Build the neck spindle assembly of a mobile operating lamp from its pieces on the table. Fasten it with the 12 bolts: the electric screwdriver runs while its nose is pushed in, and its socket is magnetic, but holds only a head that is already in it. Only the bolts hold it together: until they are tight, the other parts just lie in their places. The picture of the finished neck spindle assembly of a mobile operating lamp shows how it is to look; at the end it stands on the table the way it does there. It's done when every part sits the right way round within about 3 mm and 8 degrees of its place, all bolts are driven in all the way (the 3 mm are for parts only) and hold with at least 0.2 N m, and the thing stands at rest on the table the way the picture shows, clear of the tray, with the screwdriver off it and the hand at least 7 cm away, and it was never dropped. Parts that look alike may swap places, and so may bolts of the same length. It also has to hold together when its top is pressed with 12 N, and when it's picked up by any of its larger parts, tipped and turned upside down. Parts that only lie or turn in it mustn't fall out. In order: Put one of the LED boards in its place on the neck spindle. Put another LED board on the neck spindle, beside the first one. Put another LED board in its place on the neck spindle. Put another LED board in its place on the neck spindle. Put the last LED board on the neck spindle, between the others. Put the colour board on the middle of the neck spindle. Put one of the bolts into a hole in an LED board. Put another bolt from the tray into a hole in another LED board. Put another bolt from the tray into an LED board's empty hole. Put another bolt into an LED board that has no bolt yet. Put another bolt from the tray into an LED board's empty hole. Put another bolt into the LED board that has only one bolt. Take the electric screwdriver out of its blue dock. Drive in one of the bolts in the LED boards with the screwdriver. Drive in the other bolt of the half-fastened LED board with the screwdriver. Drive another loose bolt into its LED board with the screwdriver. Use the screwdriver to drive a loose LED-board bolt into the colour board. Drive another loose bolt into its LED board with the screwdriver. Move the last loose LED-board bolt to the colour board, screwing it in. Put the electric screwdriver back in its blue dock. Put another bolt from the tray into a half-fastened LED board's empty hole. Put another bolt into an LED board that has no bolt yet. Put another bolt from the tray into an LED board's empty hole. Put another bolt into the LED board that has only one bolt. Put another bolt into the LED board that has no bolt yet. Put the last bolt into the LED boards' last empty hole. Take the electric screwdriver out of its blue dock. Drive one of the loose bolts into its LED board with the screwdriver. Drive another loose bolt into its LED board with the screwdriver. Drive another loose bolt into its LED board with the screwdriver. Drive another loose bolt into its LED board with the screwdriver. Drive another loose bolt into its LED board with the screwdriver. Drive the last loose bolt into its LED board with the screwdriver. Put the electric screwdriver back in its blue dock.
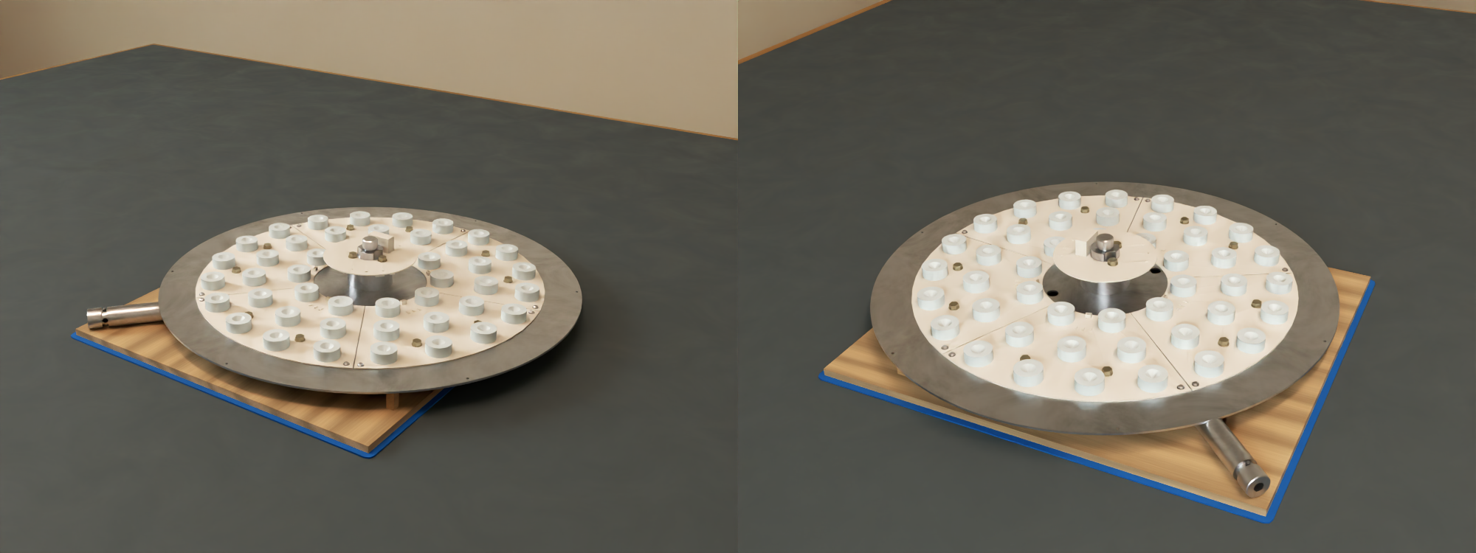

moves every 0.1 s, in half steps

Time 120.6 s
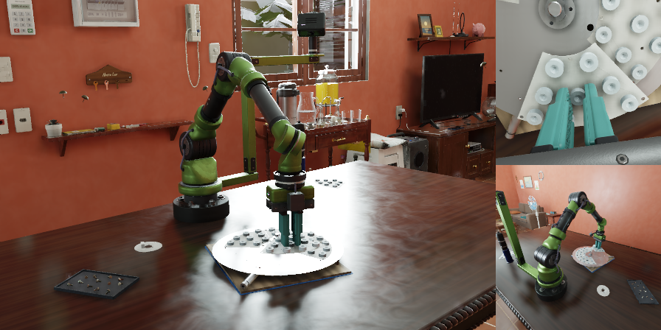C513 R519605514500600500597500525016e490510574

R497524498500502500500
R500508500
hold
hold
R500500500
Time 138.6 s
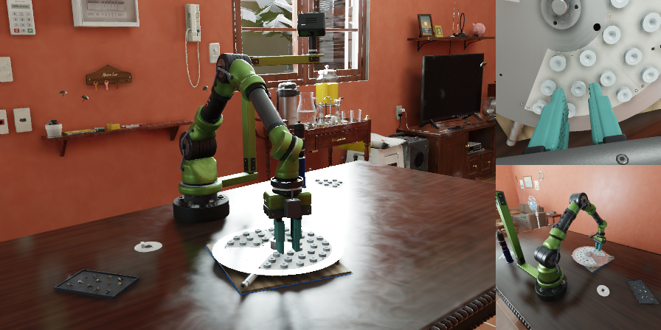C513 R518608514500600500597500523025e490510574

R532468553503504500500
R541470571504504501500
R547476583504504501500
R549480590506504499500
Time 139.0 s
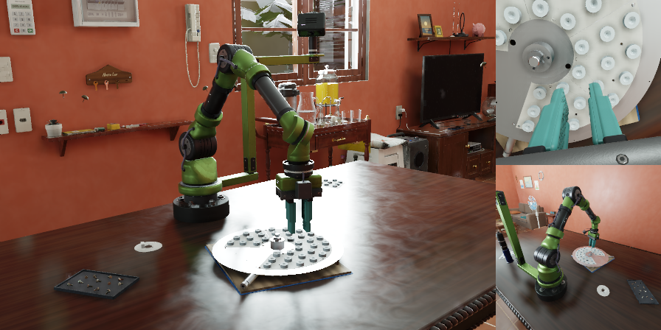C513 R527601529500600502598500520025e491504584

R549484592506504499500
R547488596504506501500
R544490596504506501500
R541492596506504499500
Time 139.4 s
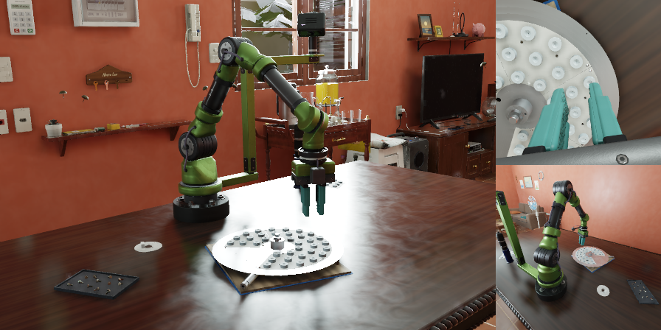C513 R536599547500600505599499517025e492499594

R540494598506504499500
R539496599506504499500
R539496602506504499500
R539496602504506501500
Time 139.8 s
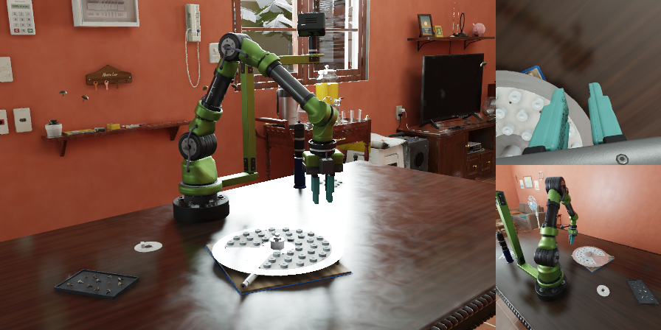C513 R546597572501600509599498513025e492497602

R538496604504506501500
R535496604506504499500
R534498603506504499500
R532500604506504499500
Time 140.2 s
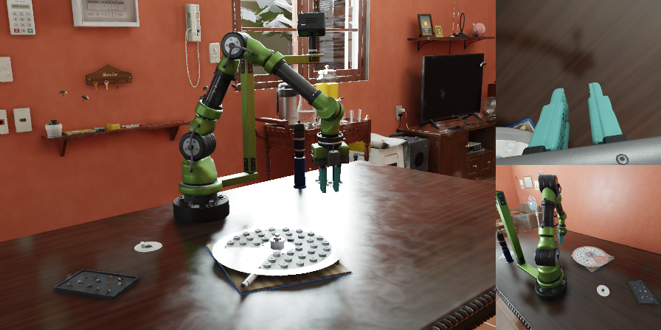C513 R554597594501599513600498509025e493496608

R532502604504504501500
R530500605504504501500
R525500604506504499500
R525502601506506499500
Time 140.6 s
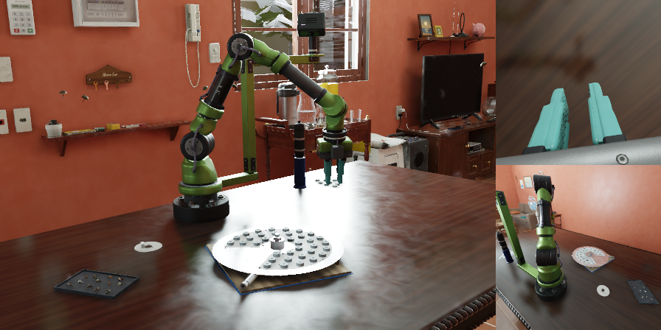C513 R560597618501599516600498506025e495497614

R526502599
R524502603503504500500
R520506607506504499500
R517510608506504499500e524514519
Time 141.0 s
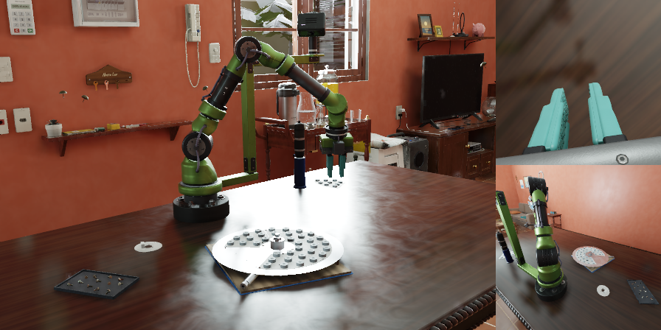C513 R565598640501598519600498502025e500499621

R514508605506506499500e527518508
R514508602506506499500e530520511
R512510604504504501500e533524513
R510514607504504501500e539530512
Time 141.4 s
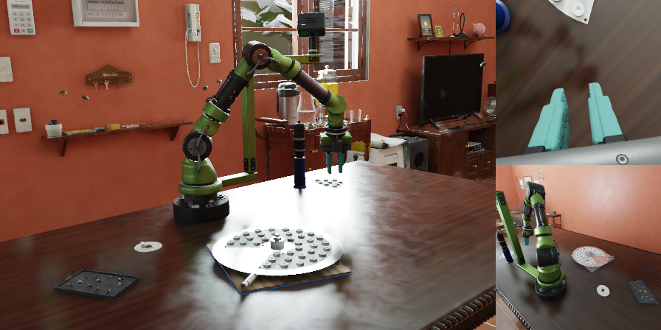C513 R568600664502598522600499499025e507503624

R509516609506504499500e542534515
R507516607506504499500e542538518
R505518603506506499500e541542522
R501520595e538544522
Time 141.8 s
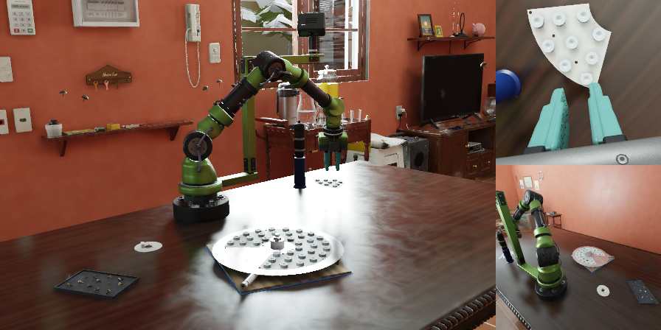C513 R570604687502597526600499495025e516512628

R501522582504504501500e535544523
R503524564e531542519
R503526541503502500500e525536510
R503522522
